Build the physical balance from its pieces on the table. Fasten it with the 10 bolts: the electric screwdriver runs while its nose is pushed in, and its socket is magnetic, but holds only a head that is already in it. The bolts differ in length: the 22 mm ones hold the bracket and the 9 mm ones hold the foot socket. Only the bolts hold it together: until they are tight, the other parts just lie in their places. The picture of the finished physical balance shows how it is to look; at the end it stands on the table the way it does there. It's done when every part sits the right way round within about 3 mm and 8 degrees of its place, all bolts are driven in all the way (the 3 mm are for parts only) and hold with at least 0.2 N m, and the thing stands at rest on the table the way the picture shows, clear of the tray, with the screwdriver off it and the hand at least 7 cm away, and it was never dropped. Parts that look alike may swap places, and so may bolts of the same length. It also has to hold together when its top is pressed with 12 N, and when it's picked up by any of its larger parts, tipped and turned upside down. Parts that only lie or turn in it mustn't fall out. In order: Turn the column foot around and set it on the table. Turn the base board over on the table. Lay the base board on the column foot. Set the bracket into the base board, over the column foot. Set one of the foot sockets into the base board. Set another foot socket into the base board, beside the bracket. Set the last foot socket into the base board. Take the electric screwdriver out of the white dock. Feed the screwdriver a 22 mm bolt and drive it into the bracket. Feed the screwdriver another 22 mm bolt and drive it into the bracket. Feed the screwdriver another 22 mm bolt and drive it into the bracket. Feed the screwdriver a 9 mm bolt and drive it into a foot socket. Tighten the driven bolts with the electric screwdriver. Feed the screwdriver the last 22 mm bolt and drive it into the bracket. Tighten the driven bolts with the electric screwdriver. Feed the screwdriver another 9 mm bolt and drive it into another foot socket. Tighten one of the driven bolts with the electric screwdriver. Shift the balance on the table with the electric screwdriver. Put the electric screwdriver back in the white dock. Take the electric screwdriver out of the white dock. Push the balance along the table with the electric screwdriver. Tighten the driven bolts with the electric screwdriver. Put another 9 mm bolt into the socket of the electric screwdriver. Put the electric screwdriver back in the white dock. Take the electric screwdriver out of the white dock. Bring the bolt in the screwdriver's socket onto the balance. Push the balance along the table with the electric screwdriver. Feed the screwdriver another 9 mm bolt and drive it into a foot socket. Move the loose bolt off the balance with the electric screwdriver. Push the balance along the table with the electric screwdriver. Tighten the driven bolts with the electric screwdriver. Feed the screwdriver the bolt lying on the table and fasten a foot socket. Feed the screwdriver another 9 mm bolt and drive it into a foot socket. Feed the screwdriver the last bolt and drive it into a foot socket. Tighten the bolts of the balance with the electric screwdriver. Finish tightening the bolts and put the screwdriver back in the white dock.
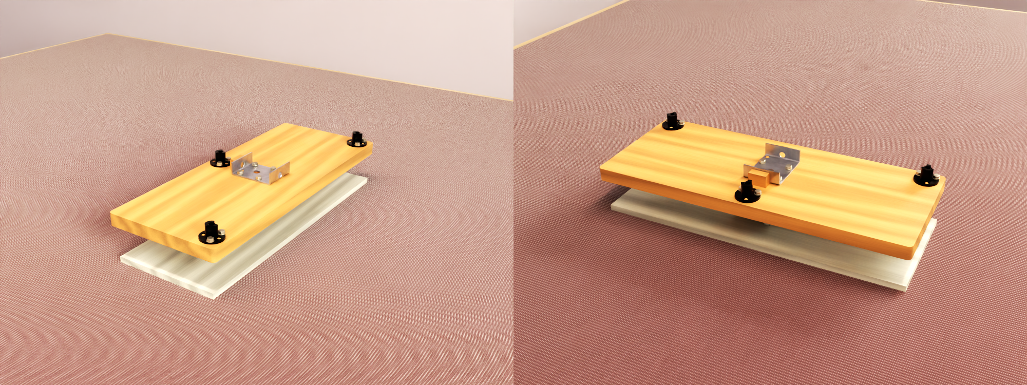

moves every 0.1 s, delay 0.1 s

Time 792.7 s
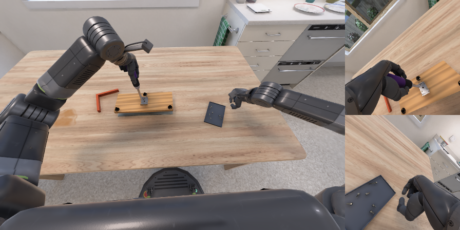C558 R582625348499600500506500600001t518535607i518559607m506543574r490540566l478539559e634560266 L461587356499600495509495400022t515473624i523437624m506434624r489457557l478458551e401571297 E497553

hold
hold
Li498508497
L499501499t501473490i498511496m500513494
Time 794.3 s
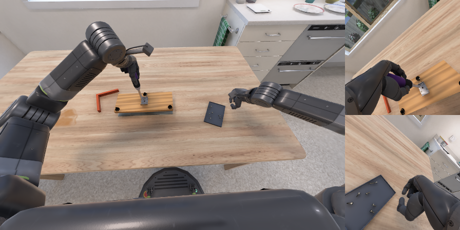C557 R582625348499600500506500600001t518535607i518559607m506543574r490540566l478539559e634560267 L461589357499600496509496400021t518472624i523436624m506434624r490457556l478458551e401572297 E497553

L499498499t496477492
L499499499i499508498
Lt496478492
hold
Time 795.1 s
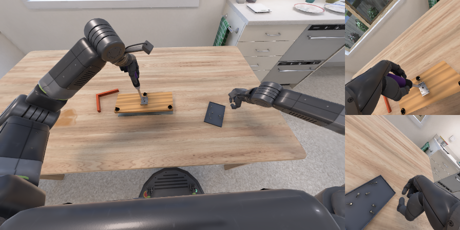C557 R582625348499600500506500600001t518535607i518559607m506543574r490540566l478539559e634560266 L461588356499600495509496400022t517472624i523436624m506434624r489457556l478458551e401572297 E497553

hold
hold
hold
hold
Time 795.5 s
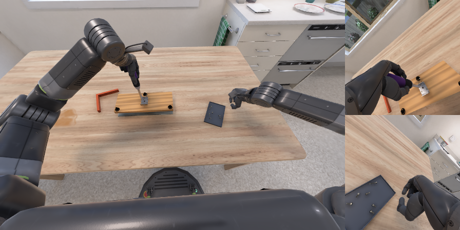C557 R582625348499600500506500600001t518535607i518559607m506543574r490540566l478539559e634560266 L461588356499600496509496400022t517472624i523436624m506434624r489457556l478458551e401572297 E497553

Lt495479493m500509497
hold
hold
hold
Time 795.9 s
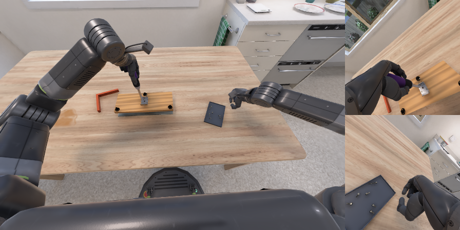C557 R582625348499600500506500600001t518535607i518559607m506543574r490540566l478539559e634560266 L461588356499600496509496400022t516472624i523436624m506434624r489457556l478458551e401572297 E497553

hold
hold
hold
L496501498499500499500
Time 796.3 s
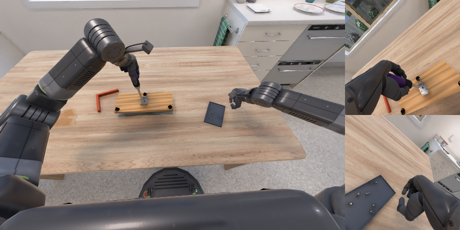C557 R582625348499600500506500600001t518535607i518559607m506543574r490540566l478539559e634560267 L461588356499600496509496400022t516472624i523436624m506434624r489457556l478458551e401572297 E497553

L492500498500500496500
L488500498500500493500e485502487
L484500497500500491500
L483501498500500490500t495479493
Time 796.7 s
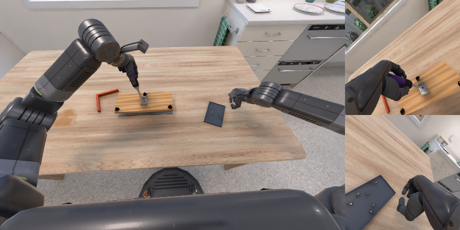C558 R582625348499600500506500600001t518535607i518559607m506543574r490540566l478539559e634560266 L459588356504600496509495400022t516472624i523436624m506434624r489457556l478458551e398572295 E497553

L483502498500500489500
L483503498500500489500
L483503497500500490500
L483504497501500490500
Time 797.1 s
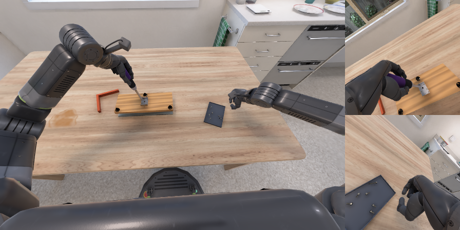C557 R582626348499600500506500600001t518535607i518559607m506543574r490540566l478539559e634560267 L454589356519598496508495400022t515472624i524436624m506433624r489457556l478458551e391575288 E497553

L483505498501500490500
L483505498500501490500
L485504499500501491500
L489501499500500494500
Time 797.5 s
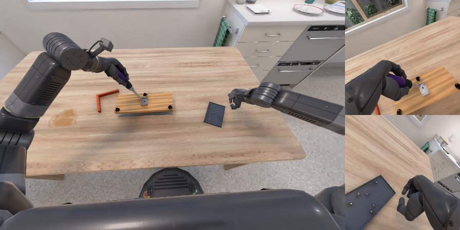C557 R582625348499600500506500600001t518535607i518559607m506543574r490540566l478539559e634560267 L448590356533594497507495400022t515472624i524436624m506433624r489457557l478458551e385578279 E497553

L493497498500500497500
L495490498
L497484499500500500500
L498482500
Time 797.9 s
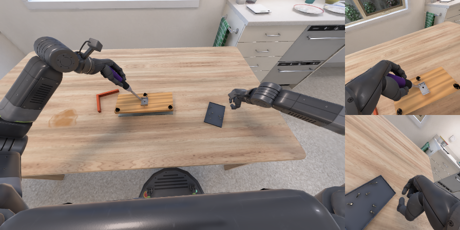C557 R582625348499600500506500600001t518535607i518559607m506543574r490540566l478539559e634560267 L445589355539592497506494400022t514472624i523437624m506433624r489457556l478458551e383578276 E497553

L499484499t498479493
L499489499
hold
hold
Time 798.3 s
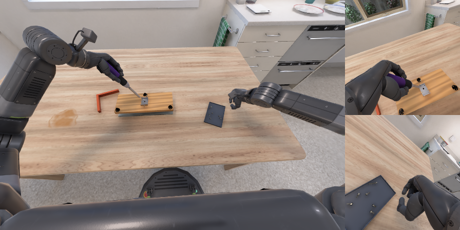C557 R582625348499600500506500600001t518535607i518559607m506543574r490540566l478539559e634560267 L445584355539592497506494400022t514472624i523437624m506433624r489457556l478458551e383576278 E497553

hold
hold
Lm500510496
hold
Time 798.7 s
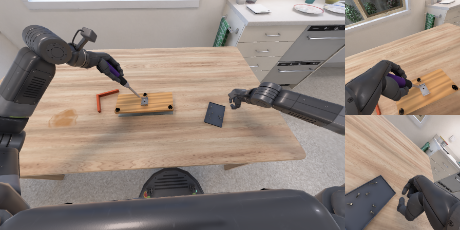C557 R582625348499600500506500600001t518535607i518559607m506543574r490540566l478539559e634560267 L445584355539592497506494400022t514472624i523437624m506433624r489457556l478458551e383576278 E497553

Lt499479493
hold
hold
hold
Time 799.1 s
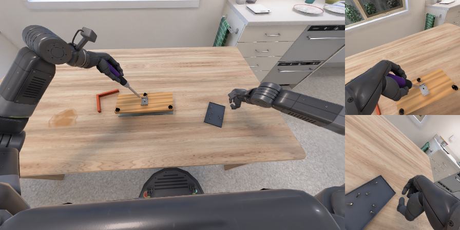C557 R582625348499600500506500600001t518535607i518559607m506543574r490540566l478539559e634560267 L445584355539592497506494400022t514472624i523437624m507433624r489457556l478458551e383576278 E497553

hold
hold
hold
hold
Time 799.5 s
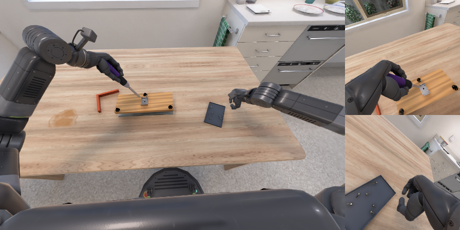C557 R582625348499600500506500600001t518535607i518559607m506543574r490540566l478539559e634560267 L445584355539592497506494400022t514472624i523437624m507433624r489457556l478458551e383576278 E497553

hold
Lt499479493
hold
hold
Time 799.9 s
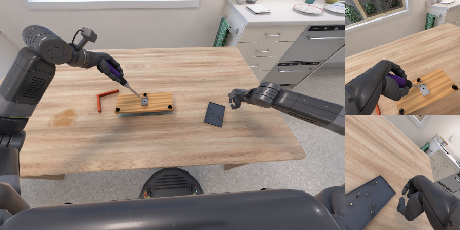C557 R582625348499600500506500600001t518535607i518559607m506543574r490540566l478539559e634560267 L445584355539592497506494400022t514472624i523437624m507433624r489457556l478458551e383576278 E497553

Lt500479493i498508497
hold
hold
hold
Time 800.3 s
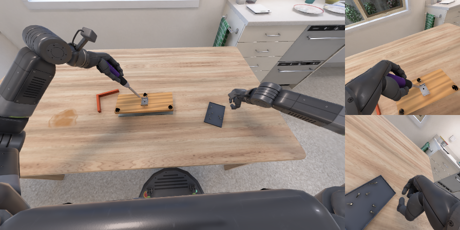C557 R582625348499600500506500600001t518535607i518559607m506543574r490540566l478539559e634560267 L445584355539592497506494400022t515473624i523437624m507433624r489457556l478458551e383576278 E497553

hold
hold
hold
hold
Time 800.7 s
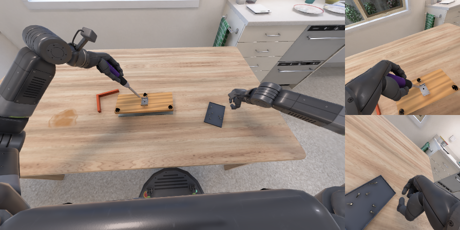C557 R582625348499600500506500600001t518535607i518559607m506543574r490540566l478539559e634560267 L445584355539592497506494400022t515473624i523437624m507433624r489457556l478458551e383576278 E497553

hold
hold
hold
hold
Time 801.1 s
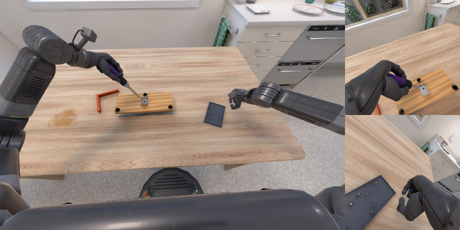C557 R582625348499600500506500600001t518535607i518559607m506543574r490540566l478539559e634560267 L445584355539592497506494400022t515473624i523437624m507433624r489457556l478458551e383576278 E497553

hold
hold
hold
hold
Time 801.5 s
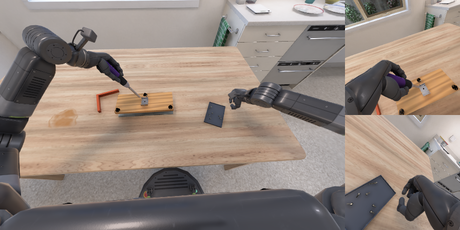C557 R582625348499600500506500600001t518535607i518559607m506543574r490540566l478539559e634560267 L445584355539592497506494400022t515473624i523437624m507433624r489457556l478458551e383576278 E497553

hold
hold
hold
hold
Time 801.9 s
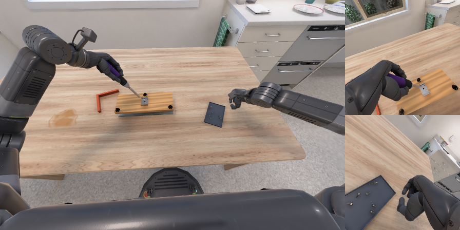C557 R582625348499600500506500600001t518535607i518559607m506543574r490540566l478539559e634560267 L445584355539592497506494400022t515473624i523437624m507433624r489457556l478458551e383576278 E497553

Lt500479493
hold
hold
hold
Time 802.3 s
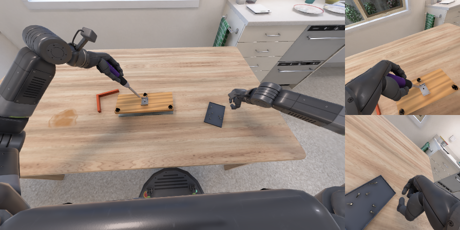C557 R582625348499600500506500600001t518535607i518559607m506543574r490540566l478539559e634560267 L445584355539592497506494400022t515473624i523437624m507433624r489457556l478458551e383576278 E497553

hold
hold
hold
hold
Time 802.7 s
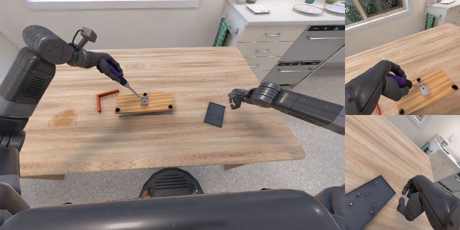C557 R582625348499600500506500600001t518535607i518559607m506543574r490540566l478539559e634560267 L445584355539592497506494400022t515473624i523437624m507433624r489457556l478458551e383576278 E497553

hold
hold
hold
hold
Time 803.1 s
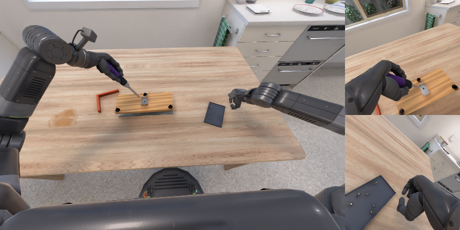C557 R582625348499600500506500600001t518535607i518559607m506543574r490540566l478539559e634560267 L445584355539592497506494400022t515473624i523437624m507433624r489457556l478458551e383576278 E497553

Lt501479493
hold
hold
Lt500479493
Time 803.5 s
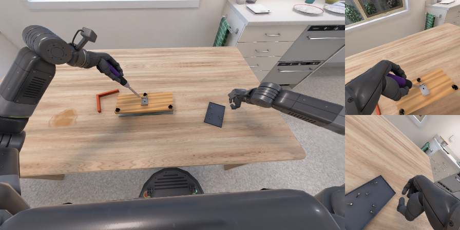C557 R582625348499600500506500600001t518535607i518559607m506543574r490540566l478539559e634560267 L445584355539592497506494400022t515472624i523437624m507433624r489457556l478458551e383576278 E497553

hold
hold
hold
hold
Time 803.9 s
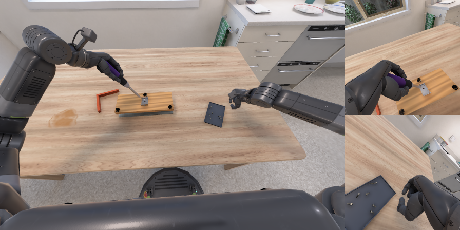C557 R582625348499600500506500600001t518535607i518559607m506543574r490540566l478539559e634560267 L445584355539592497506494400022t515472624i523437624m507433624r489457556l478458551e383576278 E497553

hold
hold
hold
hold
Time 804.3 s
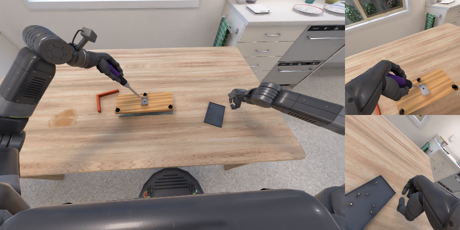C557 R582625348499600500506500600001t518535607i518559607m506543574r490540566l478539559e634560267 L445584355539592497506494400022t515472624i523437624m507433624r489457556l478458551e383576278 E497553

hold
Lm500510495
hold
hold
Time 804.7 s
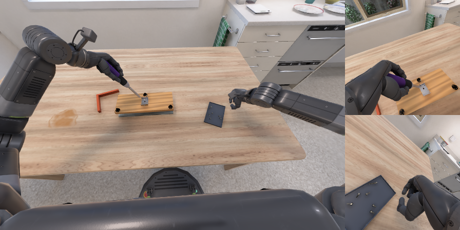C557 R582625348499600500506500600001t518535607i518559607m506543574r490540566l478539559e634560267 L445584355539592497506494400022t515472624i523437624m507433624r489457556l478458551e383576278 E497553

Lm499510496
hold
hold
hold
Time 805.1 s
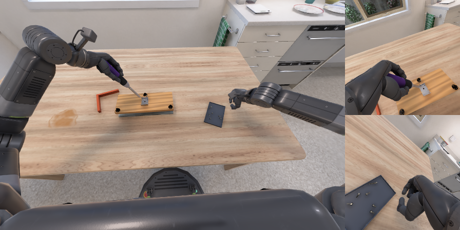C557 R582625348499600500506500600001t518535607i518559607m506543574r490540566l478539559e634560267 L445584355539592497506494400022t515472624i523437624m507433624r489457556l478458551e383576278 E497553

hold
hold
hold
hold
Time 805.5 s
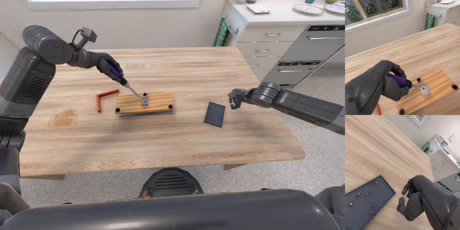C557 R582625348499600500506500600001t518535607i518559607m506543574r490540566l478539559e634560267 L445584355539592497506494400022t515472624i523437624m506433624r489457556l478458551e383576278 E497553

hold
hold
hold
hold
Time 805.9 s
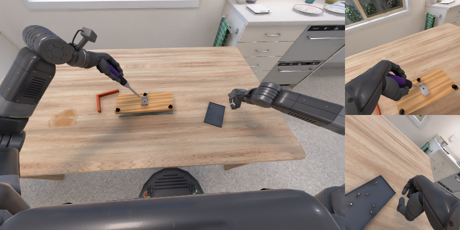C557 R582625348499600500506500600001t518535607i518559607m506543574r490540566l478539559e634560267 L445584355539592497506494400022t515472624i523437624m506433624r489457556l478458551e383576278 E497553

hold
hold
hold
hold
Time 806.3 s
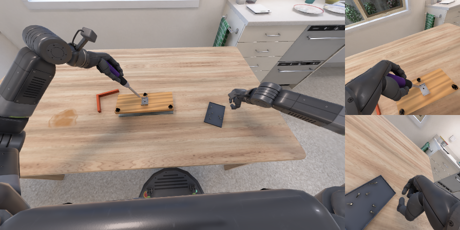C557 R582625348499600500506500600001t518535607i518559607m506543574r490540566l478539559e634560267 L445584355539592497506494400022t515472624i523437624m506433624r489457556l478458551e383576278 E497553

hold
hold
hold
hold
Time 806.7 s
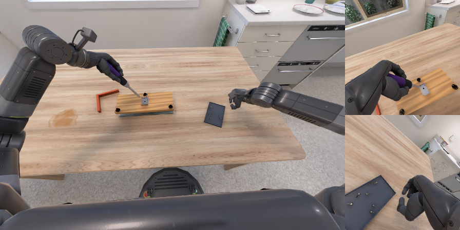C557 R582625348499600500506500600001t518535607i518559607m506543574r490540566l478539559e634560267 L445584355539592497506494400022t515472624i523437624m506433624r489457556l478458551e383576278 E497553

hold
hold
hold
hold
